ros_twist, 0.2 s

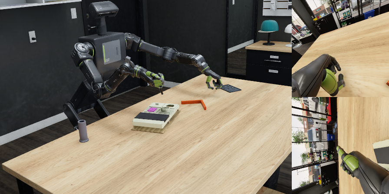R 738 -241 292, 77 60 22, 57 -48 -67, 0, tips 66 95 80, 21 44 80, 5 41 78, -11 41 78, -30 52 80. L 708 299 47, 15 -21 -97, -90 -42 -5, 2, tips 17 -34 106, 18 -60 108, 6 -44 74, -10 -40 66, -21 -39 60. Base. Camera 1731 -1543 731, -62 71 -32, 76 64 -6

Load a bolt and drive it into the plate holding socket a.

right_twist: {linear: {x: 0.000, y: 0.008, z: 0.001}, angular: {x: 0.00, y: 0.00, z: 0.00}}
right_gripper: {position: 0.000}
right_thumb: {thumb_x: 0.000, thumb_y: 0.000, thumb_z: 0.000}
right_index: {index_x: 0.000, index_y: 0.000, index_z: 0.000}
right_middle: {middle_x: 0.000, middle_y: 0.000, middle_z: 0.000}
right_ring: {ring_x: 0.000, ring_y: 0.000, ring_z: 0.000}
right_little: {little_x: 0.000, little_y: 0.000, little_z: 0.000}
left_twist: {linear: {x: 0.001, y: 0.006, z: -0.003}, angular: {x: 0.00, y: 0.00, z: 0.00}}
left_gripper: {position: 0.003}
left_thumb: {thumb_x: 0.000, thumb_y: 0.000, thumb_z: 0.000}
left_index: {index_x: 0.000, index_y: 0.000, index_z: 0.000}
left_middle: {middle_x: 0.000, middle_y: 0.000, middle_z: 0.000}
left_ring: {ring_x: 0.000, ring_y: 0.000, ring_z: 0.000}
left_little: {little_x: 0.000, little_y: 0.000, little_z: 0.000}
cmd_vel: {linear: {x: 0.031, y: 0.279}, angular: {z: -0.01}}
